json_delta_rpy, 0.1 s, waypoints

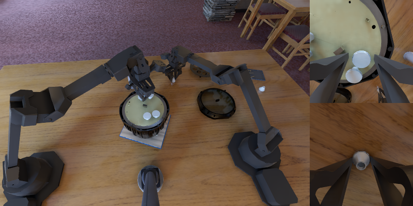R 553 -190 18, -1 0 -100, -50 87 0, 31. L 302 10 182, -2 0 -100, 89 46 -2, 45. Head -6 54. Camera -87 -8 659, 59 -6 -81, -10 -99 0

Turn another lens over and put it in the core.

{"right": {"position": {"x": 1.8, "y": 9.0, "z": 17.0}, "rotation": {"roll": -0.1, "pitch": -0.6, "yaw": -0.1}, "grip": 0.44}, "left": {"position": {"x": -0.2, "y": 0.1, "z": 7.9}, "rotation": {"roll": 0.3, "pitch": 0.4, "yaw": 0.1}}, "head": {"pan": 0.7, "tilt": 0.0}}
